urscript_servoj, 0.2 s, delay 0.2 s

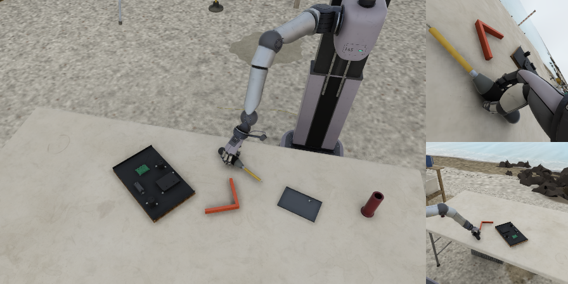R joints 97 41 15 68 50 15 -66, 551 -419 18, 0 0 -100, 84 -54 0, 33, tips 13 16 104, 18 62 105, 4 62 106, -10 61 103. Torso joints 815. Base. Camera 1403 -294 1125, -64 -16 -76, -23 97 -1
servoj([1.7001, 0.7162, 0.2576, 1.1944, 0.8756, 0.2662, -1.1591])
rq_move(150)
set_thumb([0.013, 0.016, 0.104])
set_index([0.018, 0.062, 0.105])
set_middle([0.004, 0.062, 0.106])
set_ring([-0.010, 0.061, 0.103])
set_torso([0.815])
set_base([0.000, 0.000, 0.0000])

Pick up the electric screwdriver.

servoj([1.7017, 0.7180, 0.2588, 1.1985, 0.8729, 0.2688, -1.1578])
rq_move(214)
set_thumb([0.017, 0.054, 0.089])
set_index([0.017, 0.038, 0.098])
set_middle([0.004, 0.049, 0.101])
set_ring([-0.010, 0.056, 0.101])
set_base([0.000, 0.000, -0.0001])
